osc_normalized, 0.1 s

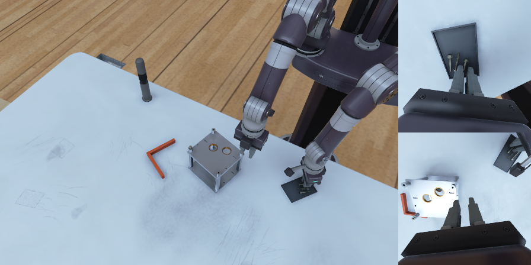R 504 -208 973, -1 1 -100, 4 100 1, 22. L 400 16 783, -7 9 -99, -85 -53 1, 11. Base. Camera 1066 -72 1863, -50 -29 -81, -49 87 0

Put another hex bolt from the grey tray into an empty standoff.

[0.000, 0.000, 0.000, 0.000, 0.000, 0.000, 0.54, 0.000, 0.003, -0.013, 0.000, 0.000, 0.000, 0.77, 0.000, 0.000, 0.000]
